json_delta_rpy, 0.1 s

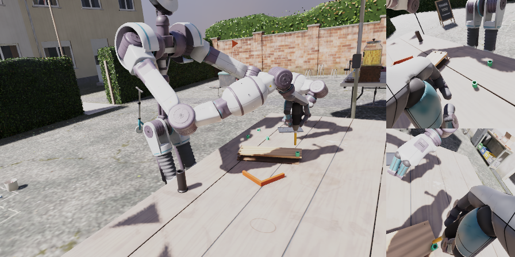R 695 101 962, -5 -5 -100, 56 83 -7, 25, tips 23 36 153, 34 80 153, 8 83 153. L 584 372 854, -28 8 -96, 42 91 -5, 1, tips 24 -42 133, 27 -74 136, 9 -54 93. Base. Camera 1056 -1065 1352, -61 73 -31, 78 61 -11

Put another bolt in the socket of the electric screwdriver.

{"right": {"position": {"x": -11.7, "y": 6.0, "z": 5.6}, "rotation": {"roll": 1.4, "pitch": 0.4, "yaw": -3.6}, "grip": 0.08}, "left": {"position": {"x": -5.2, "y": 10.4, "z": -0.2}, "rotation": {"roll": -0.7, "pitch": -1.2, "yaw": -4.1}}}
